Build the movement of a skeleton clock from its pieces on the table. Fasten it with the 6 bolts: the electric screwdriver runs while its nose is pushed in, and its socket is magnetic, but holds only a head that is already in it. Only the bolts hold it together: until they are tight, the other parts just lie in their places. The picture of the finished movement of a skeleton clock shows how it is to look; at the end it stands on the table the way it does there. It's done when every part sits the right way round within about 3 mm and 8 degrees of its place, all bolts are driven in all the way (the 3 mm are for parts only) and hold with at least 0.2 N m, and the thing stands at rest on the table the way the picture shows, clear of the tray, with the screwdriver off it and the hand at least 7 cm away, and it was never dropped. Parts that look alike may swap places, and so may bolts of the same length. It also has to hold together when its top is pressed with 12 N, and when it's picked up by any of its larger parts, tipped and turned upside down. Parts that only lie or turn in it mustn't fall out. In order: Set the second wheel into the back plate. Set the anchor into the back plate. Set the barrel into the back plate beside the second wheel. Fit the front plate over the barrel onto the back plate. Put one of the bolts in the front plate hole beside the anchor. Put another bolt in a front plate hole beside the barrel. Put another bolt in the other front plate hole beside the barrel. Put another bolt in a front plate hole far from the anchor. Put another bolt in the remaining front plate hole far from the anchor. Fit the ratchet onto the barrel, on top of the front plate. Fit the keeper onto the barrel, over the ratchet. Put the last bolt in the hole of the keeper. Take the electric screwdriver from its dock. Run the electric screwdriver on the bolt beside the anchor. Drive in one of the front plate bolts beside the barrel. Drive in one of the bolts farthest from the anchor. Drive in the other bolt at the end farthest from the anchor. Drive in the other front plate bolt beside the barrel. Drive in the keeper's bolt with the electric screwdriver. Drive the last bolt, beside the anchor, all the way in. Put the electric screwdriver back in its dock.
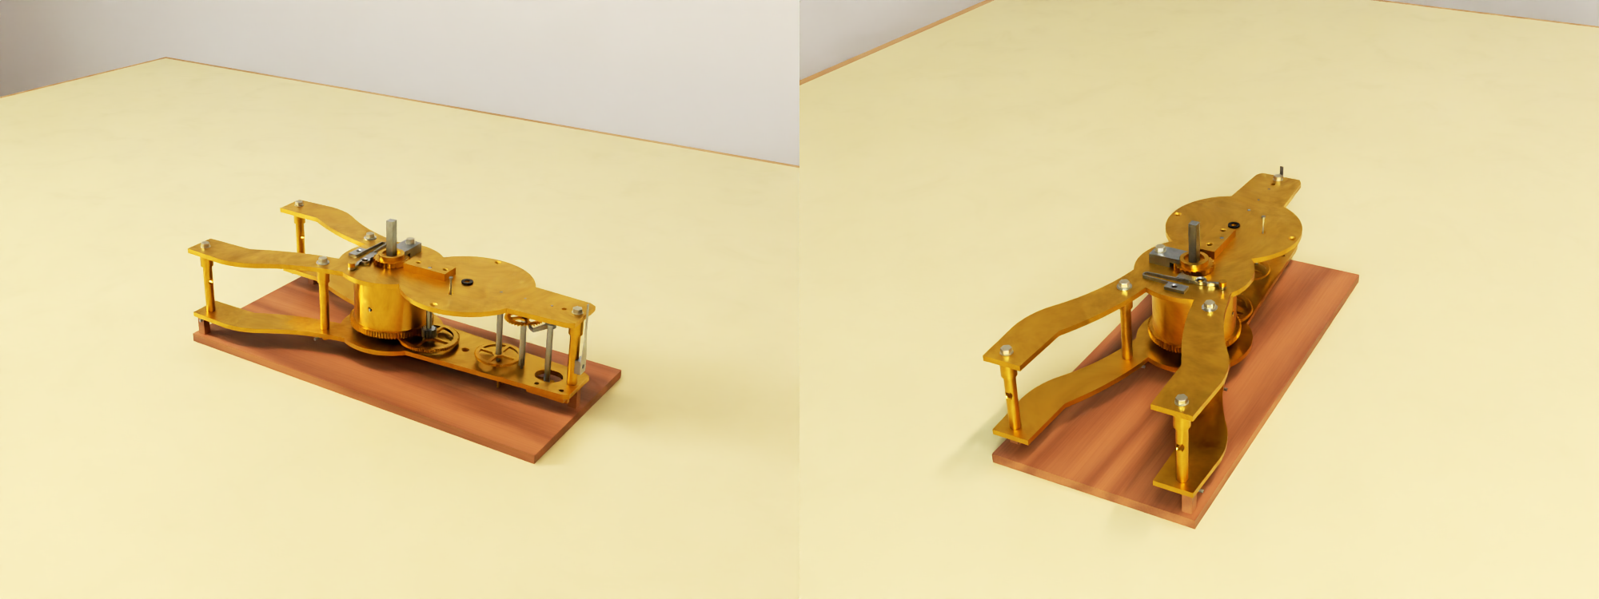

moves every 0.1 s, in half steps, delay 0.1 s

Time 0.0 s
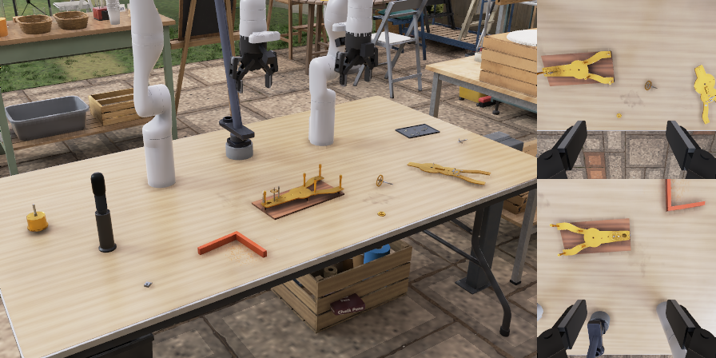C526 R490628659496600498416495446085e414541686 L565628684503600499585498552085e565543764

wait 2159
L500500500500500500460
L500502500500496500460
L503506499500490500460
L506514501498478499460
L510520503496464498462
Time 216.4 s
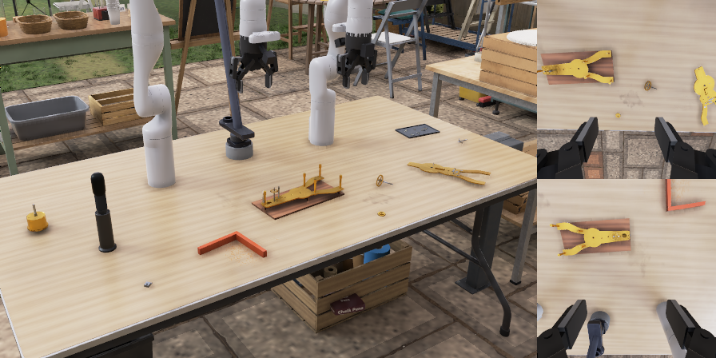C526 R490628659496600498416495446085e414541686 L565629684503600499582498557044e565543764

L514524503497454496500
L519528503497448496500
L521530502497444496500e483498502
L520528501496442495500e471496499
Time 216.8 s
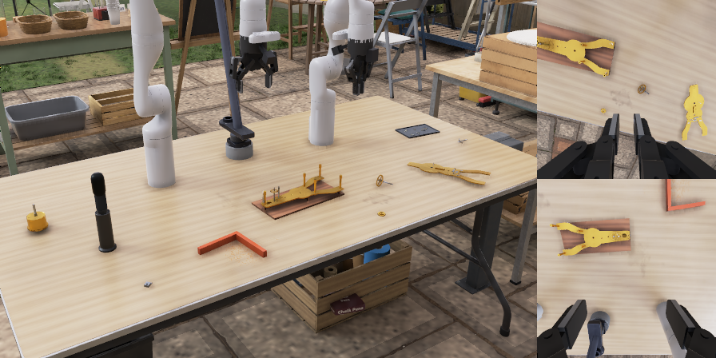C526 R490628659496600498416495446085e414541686 L568634685505600499562498579016e564543764

L517528502496440495500e469498495
L517528502498440495500e472500490
L518530500498442495500e474502484
L518530500498444495500
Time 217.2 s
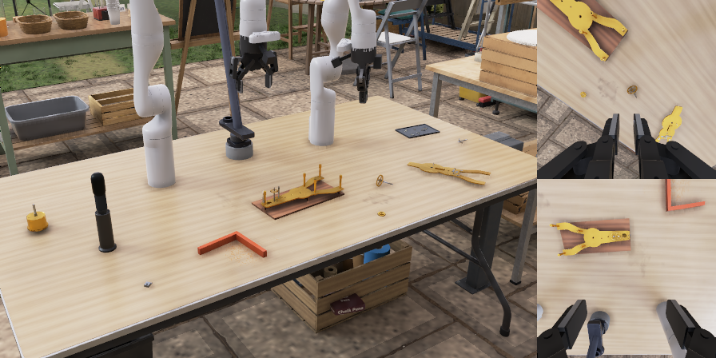C526 R490628659495600498416495446085e414541686 L573640686509600500522498598016e558543763

L518528500500446496500e486504479
L517528502500448496500
L516530504501448494500
L516530504501448494500
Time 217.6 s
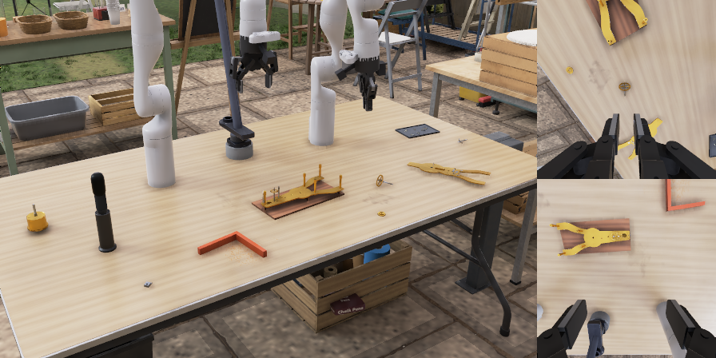C526 R490628659495600498416495446085e414541686 L576646687511599504481498598016e555544758

L515528501502446496500
L517528502502444496500
L517530502503442495500
L520532501503440495500
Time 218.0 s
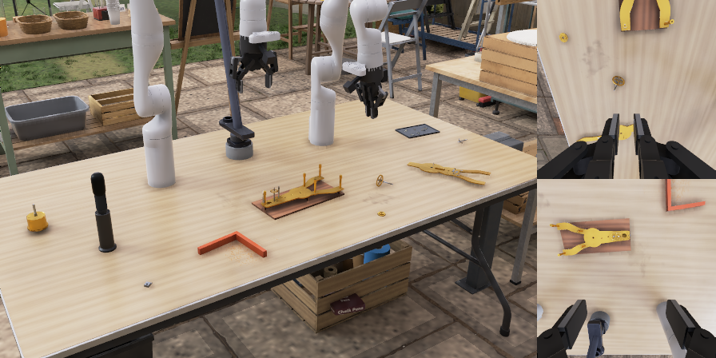C526 R490628659496600498416495446085e414541686 L580653688512599512439498579016e555546750

L519534503504440497500
L517534502504440497500
L517534502504440497500
L515532501504440497500
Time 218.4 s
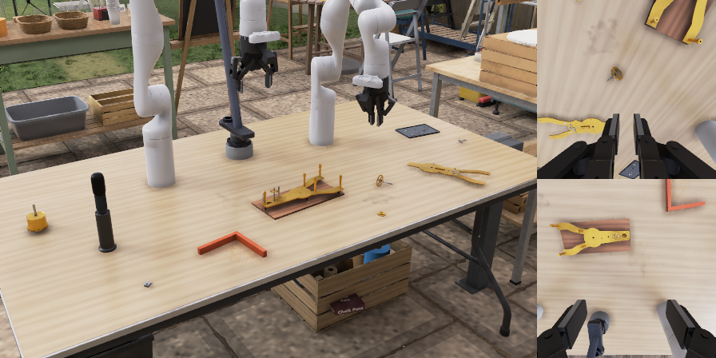C526 R490628659496600498416495446085e414541686 L583660688507598519410498544016e556550741

L517532502505440498500
L519532503505440498500
L521532504504440500500
L520532501504440500500
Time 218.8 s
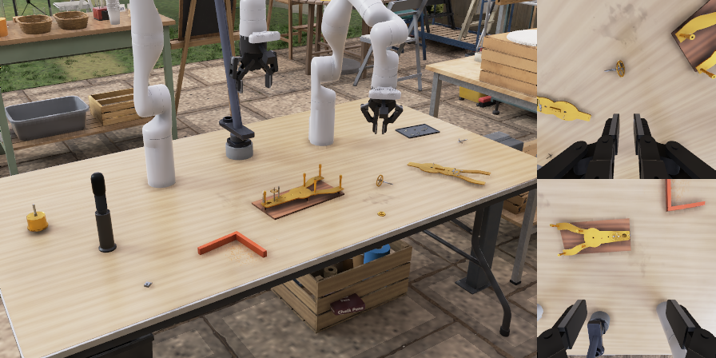C526 R490628659496600498416495446085e414541686 L586667689499597524400498500016e558554732

L518532500506440501500
L515532501505440503500e514524464
L514532503504440502500
L513534500504440502500
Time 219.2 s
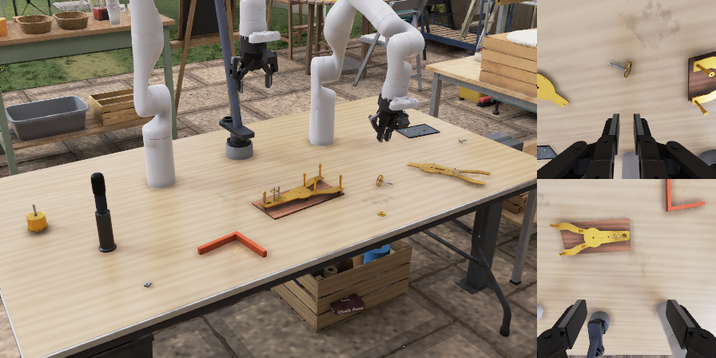C526 R490628659496600498416495446085e414541686 L589673689488596525408498461016e561558726

L513532500503440504500
L518532500503438504500
L519532503503438504500
L519534503502440505500
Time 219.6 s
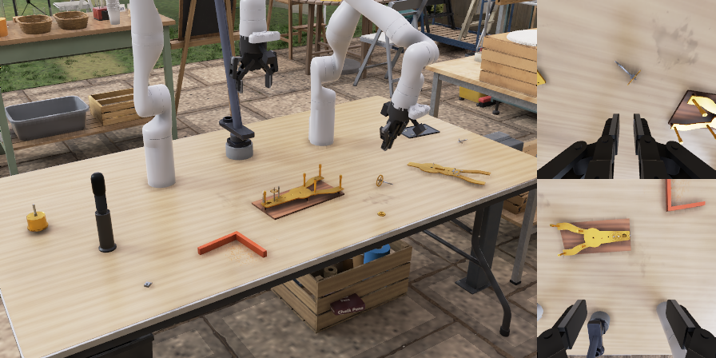C526 R490628659496600498416495446085e414541686 L592680689476595519434499425016e566562721

L520534501502440505500
L518532500502440505500
L515532501502440505500
L515528501500444504500
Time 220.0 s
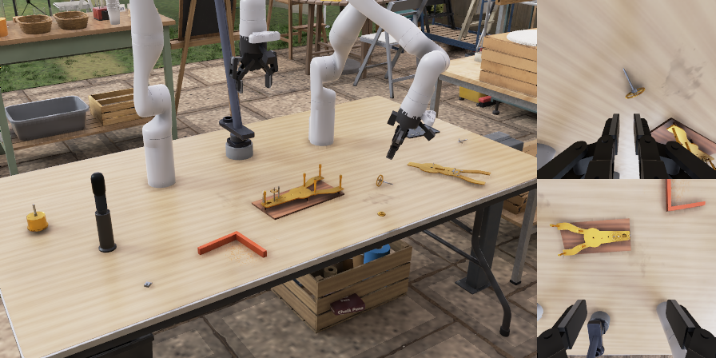C526 R490628659496600498416495446085e414541686 L596688688465593506479499402016e574566718

L513526500498450504500e517508498
L514520498498460504500
L510512498499474502500
L503506499500486500500
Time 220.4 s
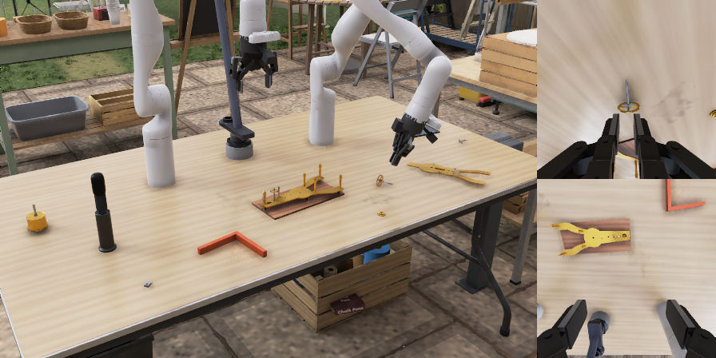C526 R490628659496600498416495446085e414541686 L599693688462592495511499401016e576568717

L500502500
hold
hold
L500500500
hold
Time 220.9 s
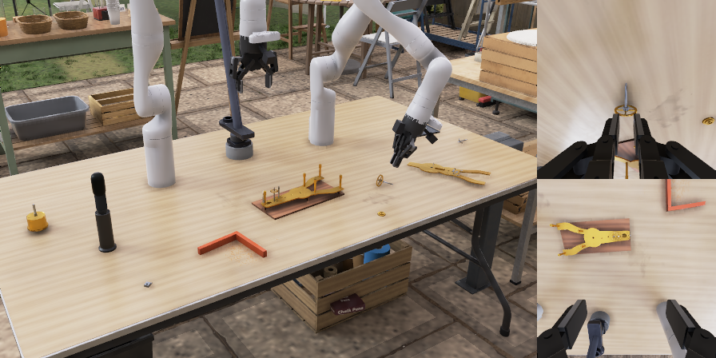C526 R490628659496600498416495446085e414541686 L599694688462592492517499401016e577568718

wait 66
L500504500
L497510501
L493520501
L489528499
L487538500499502502500
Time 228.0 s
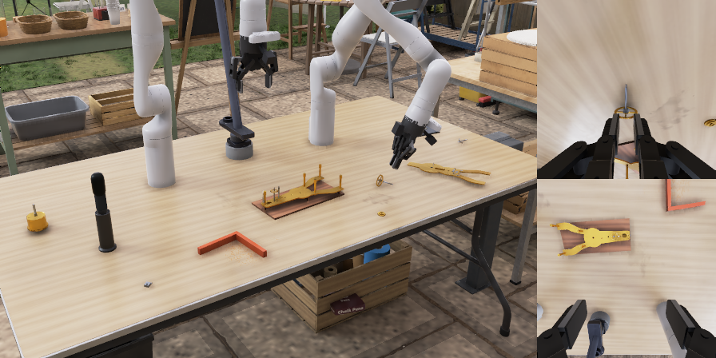C526 R490628659496600498416495446085e414541686 L599697688462592492517499401016e577569716

L487544500
L487540500
L488530498
L489522499
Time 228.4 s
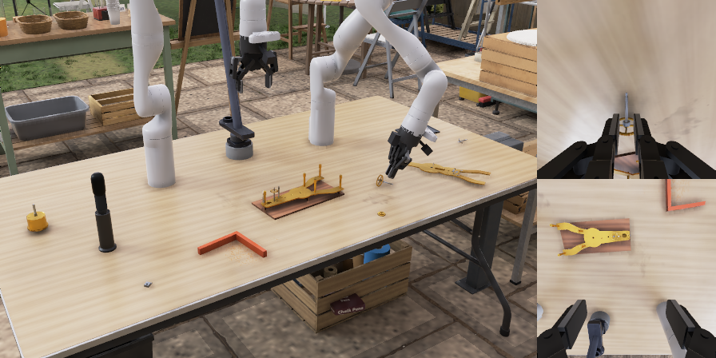C526 R490628659496600498416495446085e414541686 L596704688462592493516499401016e579573713

L491518500
L494514499
L496510498
L496508498
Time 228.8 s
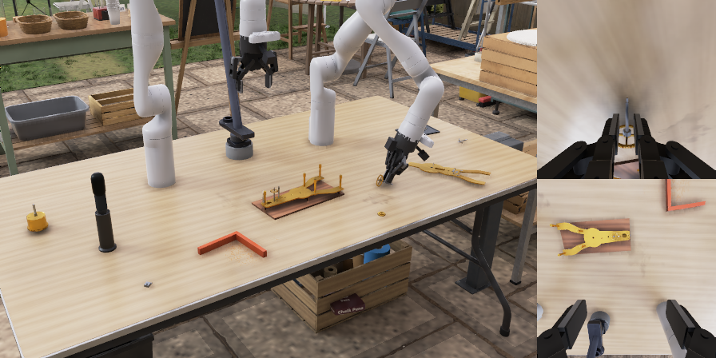C526 R490628659496600498416495446085e414541686 L594709687462592492516499401016e580575711

L498506499
hold
hold
L500500500500500500484
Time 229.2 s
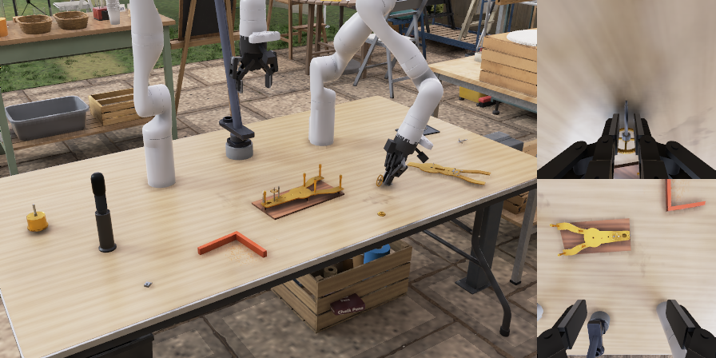C526 R490628659496600498416495446085e414541686 L594710687462592492516498401016e580575711

hold
hold
hold
hold
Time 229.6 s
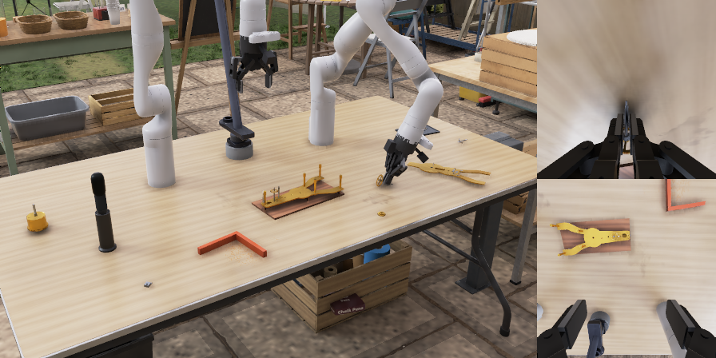C526 R490628659496600498416495446085e414541686 L594710687462592492516498401006e580575711

hold
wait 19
L500496500
L500490500
L500480500501504498500
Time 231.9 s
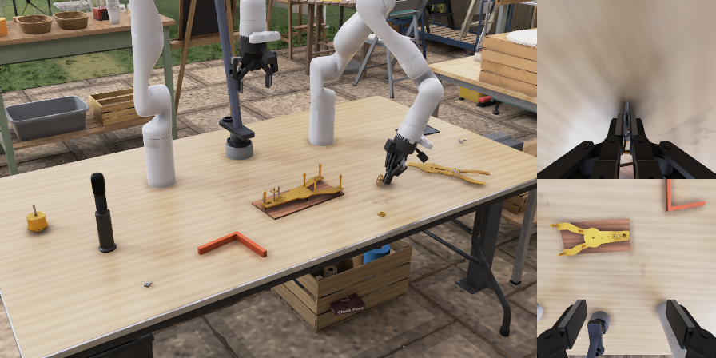C526 R490628659496600498416495446085e414541686 L594709687462592492516498401006e580575711

R500500500500500500460 L498472499500508496500
R506504501502504501460 L496470500500518491500
R513510505504508500460 L493474501502530488500
R529522509509516500460 L489480499500542482500
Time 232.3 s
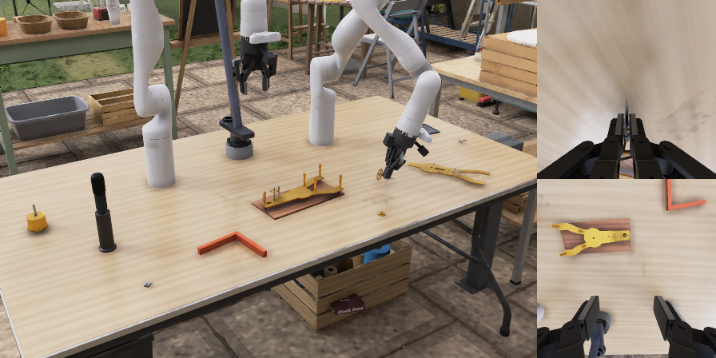C526 R491629659495600500414496449044e415542685 L593703688467594497503498400006e573570714

R546532511513526500471 L491484495499552477500
R564544515518536500500 L491486495497556476500e435478509
R579552521520542497500 L490486497494556477500
R589552524521544495500 L489488499490556477500
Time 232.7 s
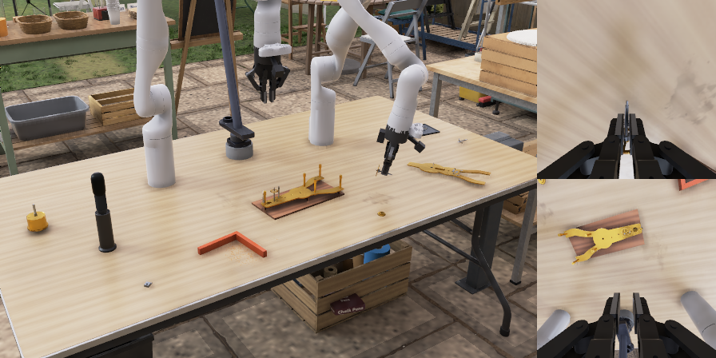C526 R504638662497599513404501471015e426545673 L590700687483598504464498407006e561565716

R590548522523544491500 L488488496488556476500
R588548521522544489500 L488486496487556477500
R585550519520544488500 L488484496483556480500
R586550520518542487500 L488484498482556484500
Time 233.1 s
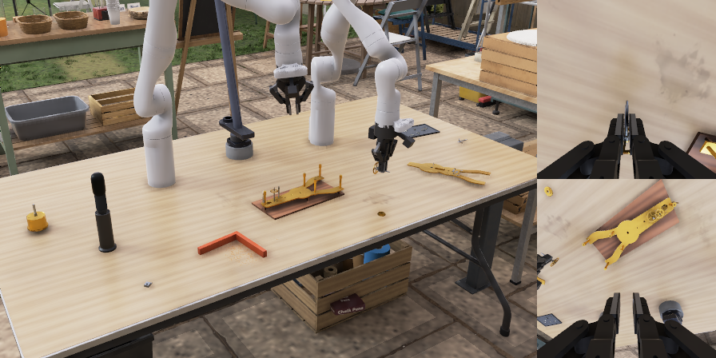C526 R522649667509596527400508504015e436550665 L588698688500600498429498430006e555558725

R589548519517542484500 L486486497481556485500
R583546518516540483500 L488486498480552487500
R574542514514538482500 L488486496480548492500e546474558
R566538512513534484500 L488486496480544494500
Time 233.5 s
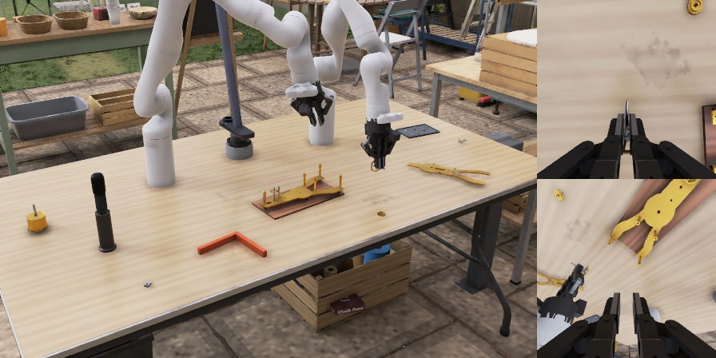C526 R539659671527590533407515534015e443554660 L586695688505598482407498463006e559552737

R561534514510530485500e520504510 L488488496482540495500
R553530514508528484500e521500525 L490490497483538498500
R552526513506528485500 L493490496484536501500
R545526508503524486500e520504513 L493492496486534502500
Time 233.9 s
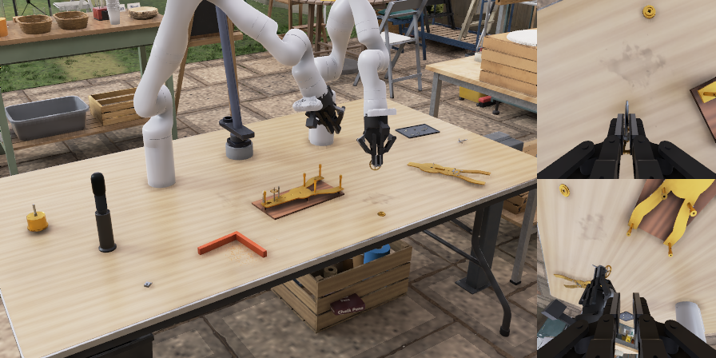C526 R551667674542585532418520554015e448555663 L585693687501595469400499492006e572550747

R542528511504520488500 L491492495486532502500
R539528507503518490500 L491492495485532503500
R536524510502514492500 L490492497484534505500
R529520509499510493500 L490492497484536505500
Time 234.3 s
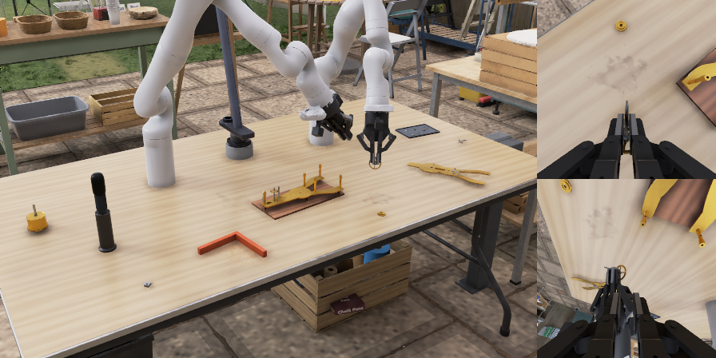C526 R559672676551581528427523564015e453557663 L583692687494592461401499513006e584551754

R525520508501508494500 L490492497483536507500
R521518504500506496500 L488492496481542510500
R515512501 L485488494480550512500
R510508503 L485486494478556516500
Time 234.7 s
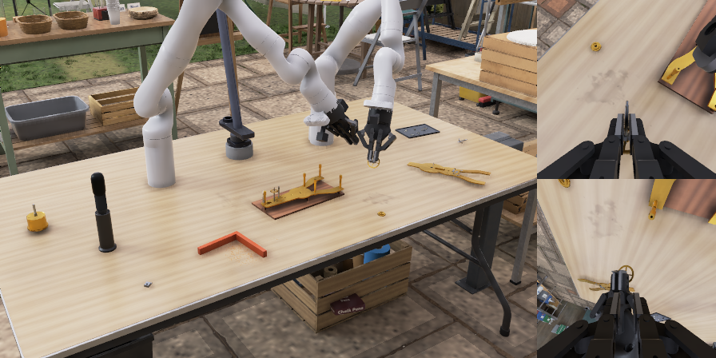C526 R564676677555580526431525568015e458560662 L581689686474585454412499547006e612562770

L485486494479556518500
L488486498483554520500
L487486500485550519500
L488488501488548519500
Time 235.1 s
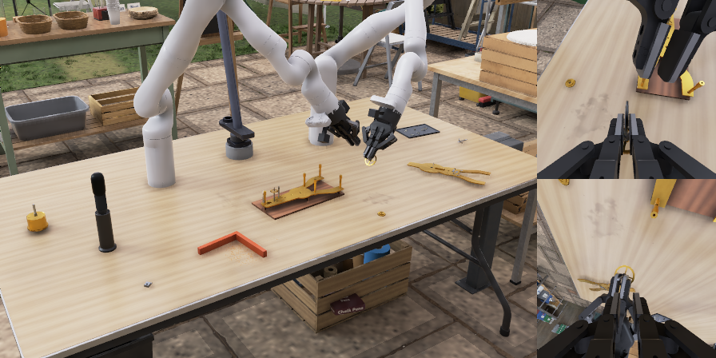C526 R564677677555580526431526568015e459560662 L579687685450576457433499575006e629577779

L487492500491546518500
L487492500493540517500
L488496501497530514500
L493498501499520511500
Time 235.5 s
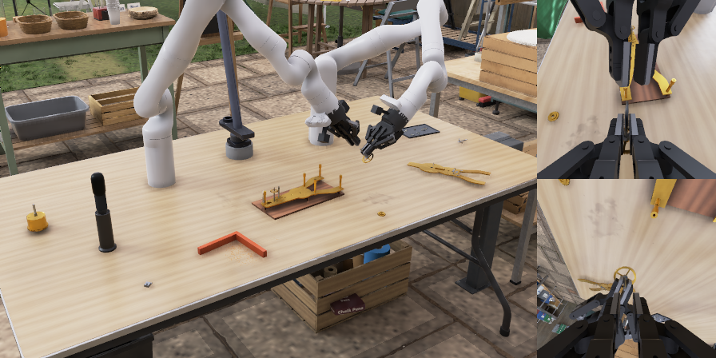C526 R564677677555580526431526568015e458560662 L577684684430565471461499592006e643597777

L495500502
hold
hold
L500500500
hold
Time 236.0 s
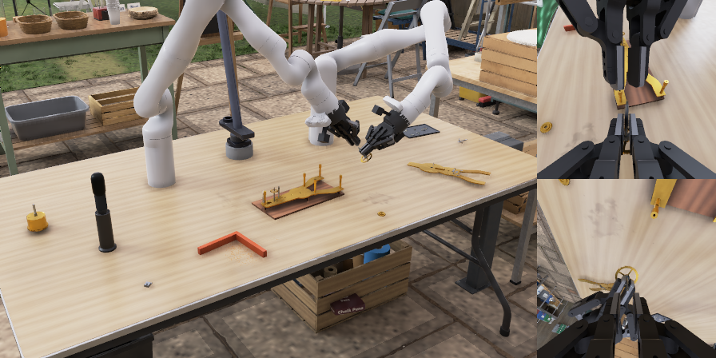C526 R564677677555580526431526568015e458560662 L576684684427563474465498594006e644600775

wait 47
R504504502496498498500
R507508504493494496500
R510516507493492496500
R512520504493492496500
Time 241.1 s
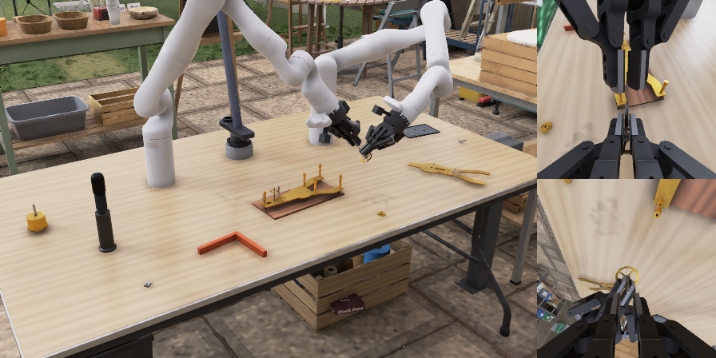C526 R566678678556579525430529565015e460561662 L576684684427563474465498594006e644600775

R513522505495496497500
R513516505
R509512505
R504510500
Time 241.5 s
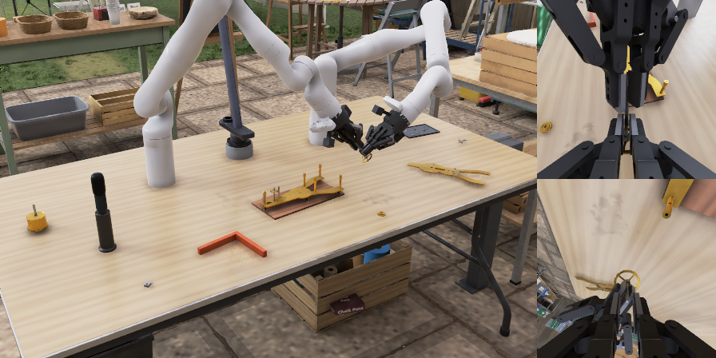C526 R568682679556579524428532562015e463564661 L576684684427563474465498594006e644600775

hold
R500502500
R501500498
hold
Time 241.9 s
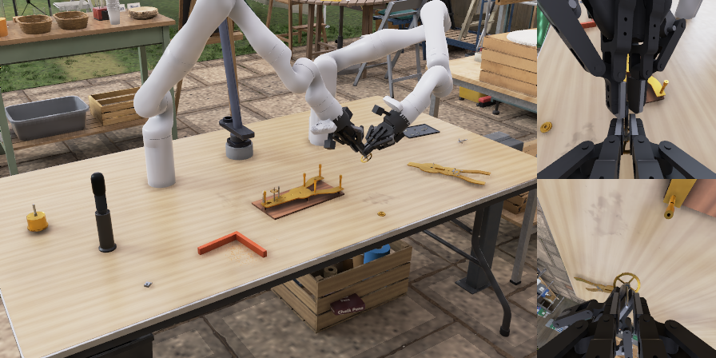C526 R569683679556579524429532562015e464564661 L576684684427563474465498594006e644600775

R500500500500500500485
hold
hold
hold
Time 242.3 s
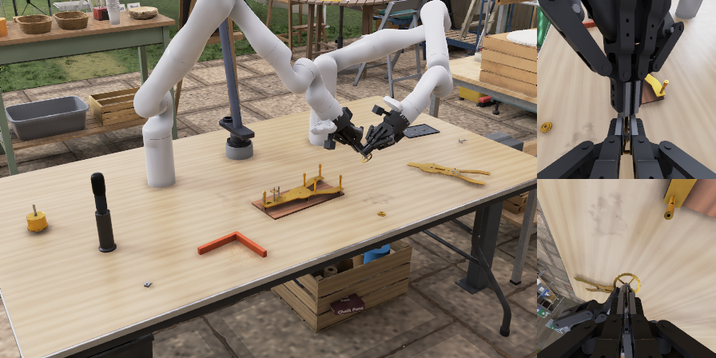C526 R569683679556579524429532562003e464564661 L576684684427563474465498594006e644600775

hold
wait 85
L500500500500500500515
L500500500500500500509
hold
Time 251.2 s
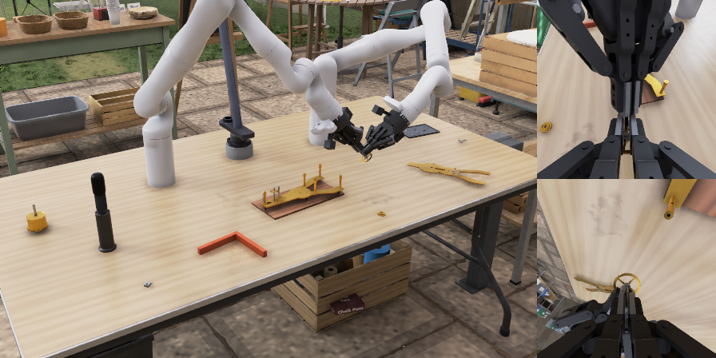C526 R569683679556579524429532562003e464564661 L576684684427563474465498594009e644600775

hold
hold
hold
L502498501
L505496503
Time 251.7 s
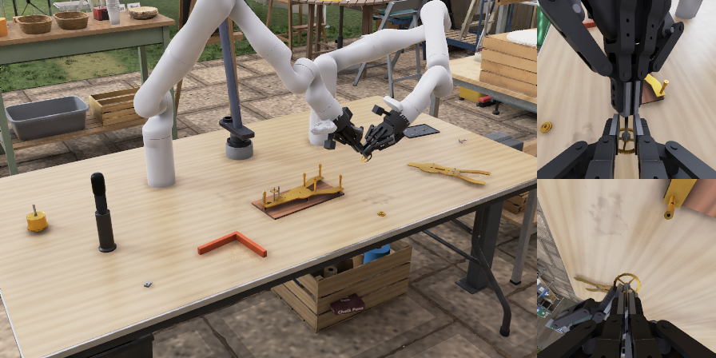C526 R569683679556579524428532562003e464564661 L576684684427563474465498594015e644600775

L513492505
R500498500 L524486510501500498500
R496490498499500502500 L536484521502498496503
R486474493497498505500 L550488533504498493503
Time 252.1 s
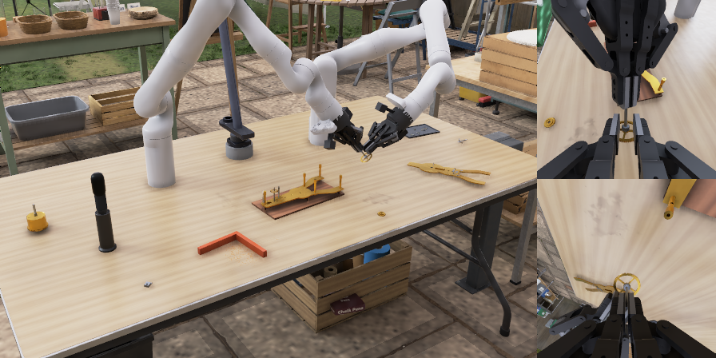C526 R568682679556580524428532562003e463564661 L581682687428565474464498593015e643597779

R472456490497498510500 L562494546505498491503
R456440484497498514500 L571502555505496487495
R446430483495496518500 L574512561506496485500
R434428479492494523500e448464530 L572516565507496483500
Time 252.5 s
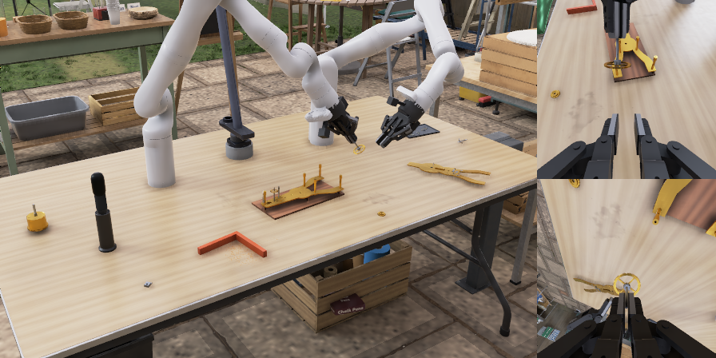C526 R561672676550584523425528560003e458558667 L594681696434571474462498592013e641593787

R424436474491492527500e452474511 L573518567509496482500
R413456464489492530500 L573516567509496482500
R406478460487490534500 L572516569509496482500
R405508462486490536500 L577518569509496482500
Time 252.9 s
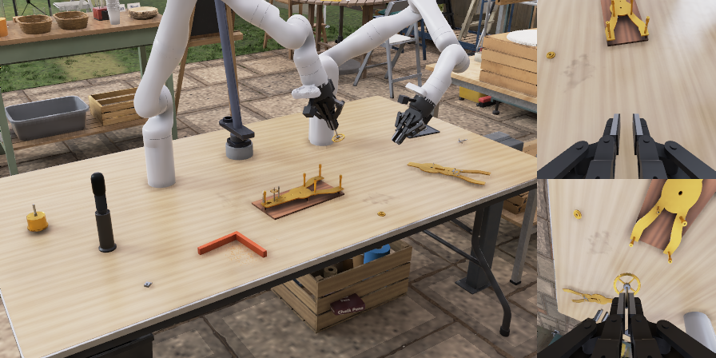C526 R544660670532593519418517554003e447551672 L609684711444579476458498591014e636587797

R412534465485488533500 L579520569509496482500
R418560471486488531500 L578516568509496482500
R423574475486490527500 L574514566509496482500
R432584478486490522500 L576514567509496482500
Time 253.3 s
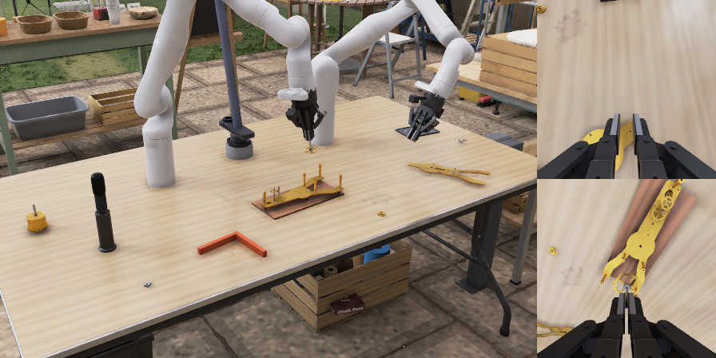C526 R526668663509599510411503546003e447551674 L625688725456587480455498589014e631583805

R445584480489492517500 L578516568509496482500
R462580487493494514500 L579518568509494482500
R475572492495496509500 L579516568509494482500
R486562497 L577516569511496483500
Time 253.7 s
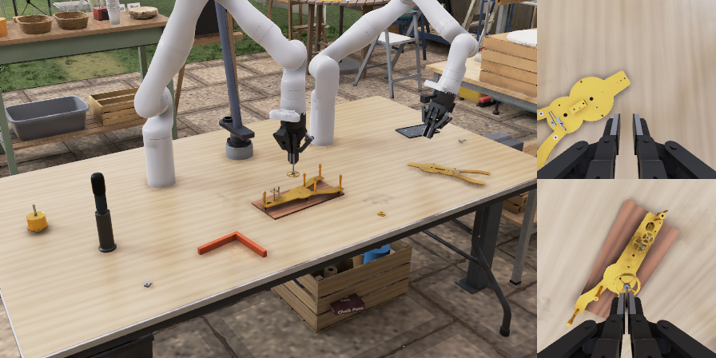C526 R515687659496600504409495541003e456556671 L644691742469594485451498587014e627580811

R495550497 L575516568511496483500
R500536500 L577518569511496483500
R502522501 L583520570509494482500
L581518569509496482500e501510516
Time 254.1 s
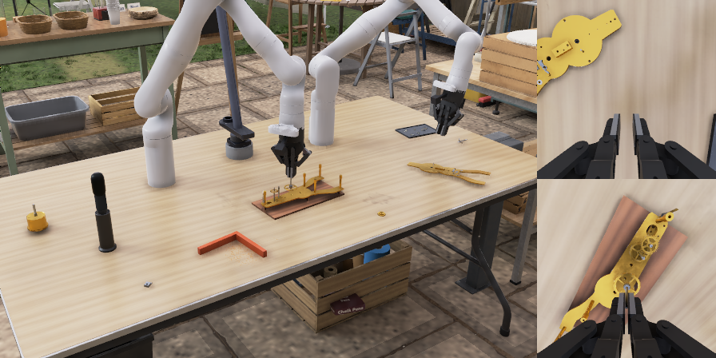C526 R514695658496600503409495541003e460558670 L661695757481598491448498585014e626580813

R500502500 L577518572511496483500
L578516568511496483500
L578516568511494483500
L571510559510494485500
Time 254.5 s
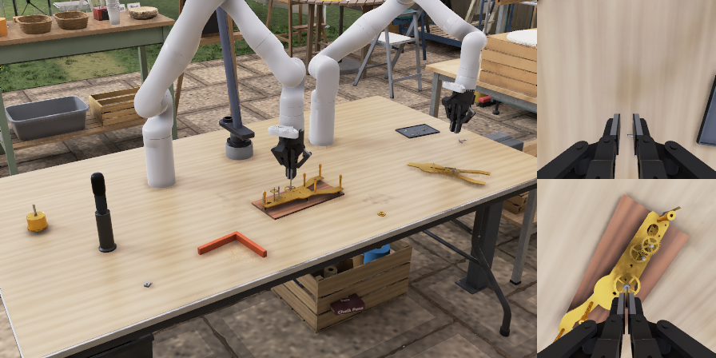C526 R514696658496600503409495541003e460558670 L677698772493600498445498583014e627582816

L560504549509496487500
L544504537506498489500
L526504525504500493500
L513502514
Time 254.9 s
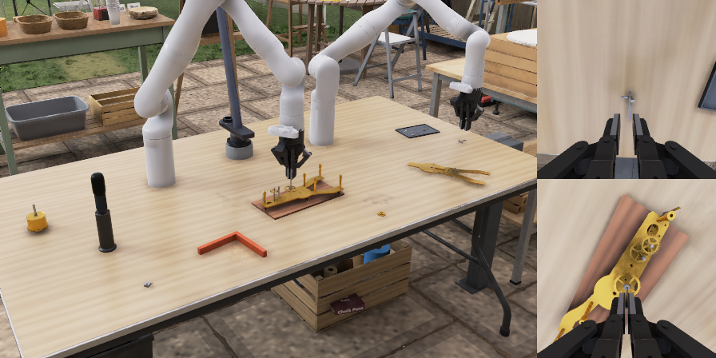C526 R514695658496600503409495541003e460558670 L687699780500600502443498582014e628583816

hold
hold
hold
hold
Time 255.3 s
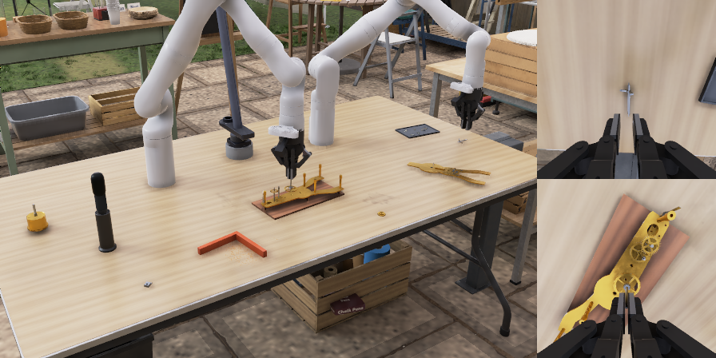C526 R514695658496600503409495541003e460558670 L687699781501600503443498582014e628583816

hold
hold
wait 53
R500502500500494500500
R503506499499484497500
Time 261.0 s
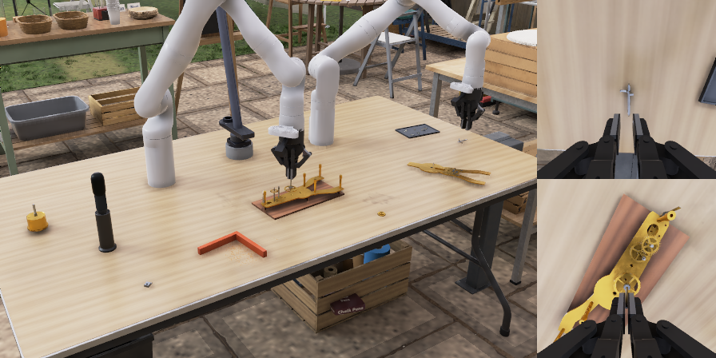C526 R514695658496600503409495541003e460558670 L687699781501600503443498582014e628583816

R501510498501476498500
R499512497502476496500
R499512497501482498500
R498510499501490498500
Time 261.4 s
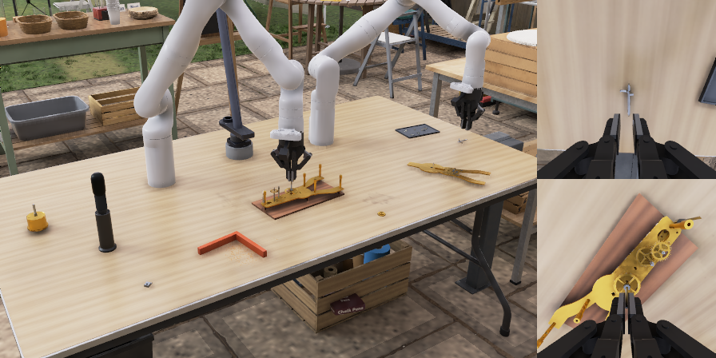C526 R515698658498600503403497524003e460559666 L687699781501600503443498582014e628583816

R499506502
R500504500
R502504501
R502504501
